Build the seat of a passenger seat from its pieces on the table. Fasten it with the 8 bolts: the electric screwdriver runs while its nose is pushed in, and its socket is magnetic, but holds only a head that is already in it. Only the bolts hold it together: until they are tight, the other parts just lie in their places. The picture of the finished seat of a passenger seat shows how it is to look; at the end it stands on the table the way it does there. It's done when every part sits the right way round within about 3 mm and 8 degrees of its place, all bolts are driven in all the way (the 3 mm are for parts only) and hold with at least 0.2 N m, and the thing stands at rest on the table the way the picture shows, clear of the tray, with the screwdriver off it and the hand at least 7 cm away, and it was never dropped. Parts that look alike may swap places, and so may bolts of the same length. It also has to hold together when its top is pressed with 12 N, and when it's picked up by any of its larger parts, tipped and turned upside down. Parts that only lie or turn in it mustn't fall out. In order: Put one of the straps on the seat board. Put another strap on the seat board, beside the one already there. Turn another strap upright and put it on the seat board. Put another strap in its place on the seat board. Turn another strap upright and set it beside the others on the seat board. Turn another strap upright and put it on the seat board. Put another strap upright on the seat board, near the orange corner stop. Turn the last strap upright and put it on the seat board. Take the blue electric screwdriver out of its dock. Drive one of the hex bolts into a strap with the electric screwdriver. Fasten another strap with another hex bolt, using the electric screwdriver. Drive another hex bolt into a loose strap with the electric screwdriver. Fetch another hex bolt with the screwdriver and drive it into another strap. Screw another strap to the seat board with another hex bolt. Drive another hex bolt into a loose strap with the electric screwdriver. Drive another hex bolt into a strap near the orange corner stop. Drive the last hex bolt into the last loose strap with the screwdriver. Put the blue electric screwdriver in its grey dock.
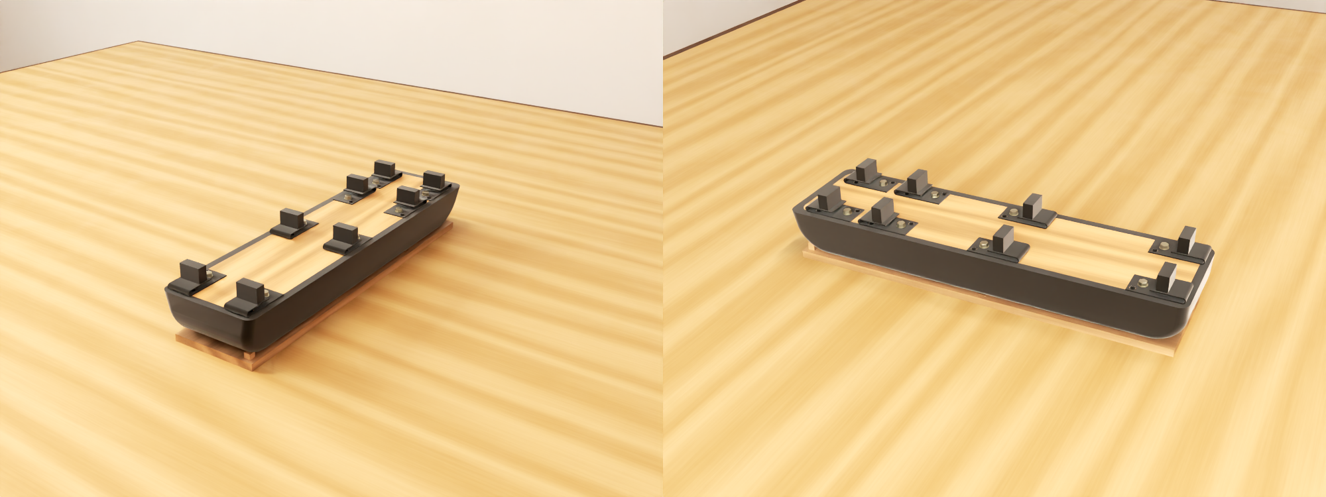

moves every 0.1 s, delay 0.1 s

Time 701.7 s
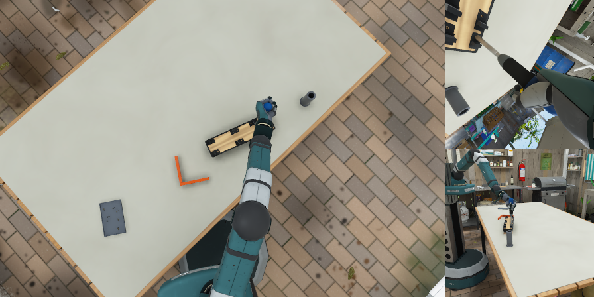C584 R556793328577530556437532570000t536562603i520535571m506535570e519697225

R506502503
R497502505m500509483
R494501502500499500500
R499501493
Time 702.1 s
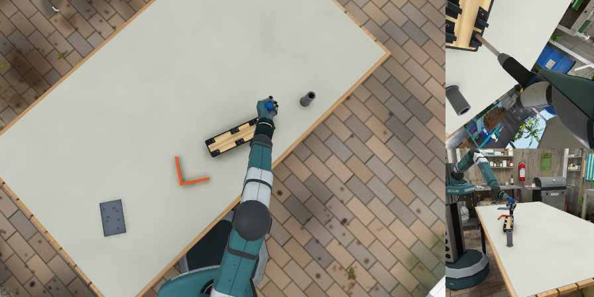C584 R556794329577530555437532570000t536562603i520535571m505536570e519698226

R504501493500501500500
R505501503
R503502507
R499501501i501510485m501509483
